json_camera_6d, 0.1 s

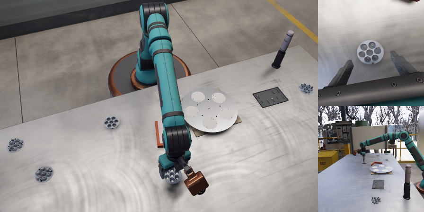R 57 250 1067, 0 63 77, 88 -36 30, 90. Base. Camera 1046, 0 -63 -78
{"arm": {"position": [0.057, 0.250, 1.067], "rotation": [-0.471, -0.684, 0.558, 0.882, -0.363, 0.300], "gripper": 0.090}, "base": [0.000, 0.000, 0.000]}

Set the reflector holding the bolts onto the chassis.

{"arm": {"position": [0.056, 0.251, 1.069], "rotation": [-0.471, -0.684, 0.558, 0.882, -0.363, 0.300], "gripper": 0.086}, "base": [0.000, 0.000, 0.000]}
